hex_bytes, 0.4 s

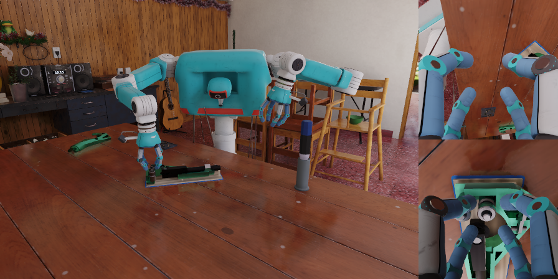R -216 391 958, 3 100 2, 57 -3 82, 38, tips 0 -26 123, 26 0 123, 0 26 123, -26 0 123. L 219 257 1023, -28 96 6, 8 9 -99, 45, tips 0 29 124, 30 0 123, 0 -30 123, -29 0 123. Base. Camera 1216, -1 30 95, 100 2 0

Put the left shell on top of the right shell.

A2A8616A48018067049DF8007BC8008418008008008447FD7C78007FC800800800800800800A45800800800800800800800800800800800800800800800
